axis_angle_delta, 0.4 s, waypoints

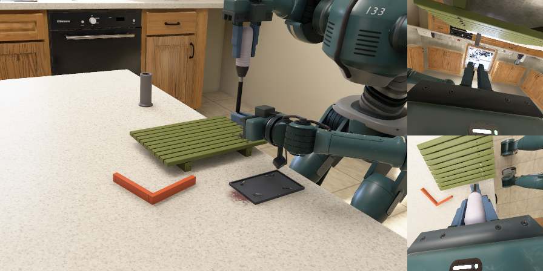R 468 -22 279, 0 0 -100, -100 0 0, 33. L 470 -10 118, 0 -99 -12, 100 0 0, 12. Base. Camera 1110 766 490, -52 -76 -39, -84 54 7

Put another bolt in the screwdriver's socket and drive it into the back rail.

right position: 0.0 -0.1 0.0; rotation: 0.01 -1.00 -0.09 0.5; gripper: 0.0
left position: 0.1 2.0 -0.2; rotation: 0.70 0.69 0.16 2.4; gripper: 1.2
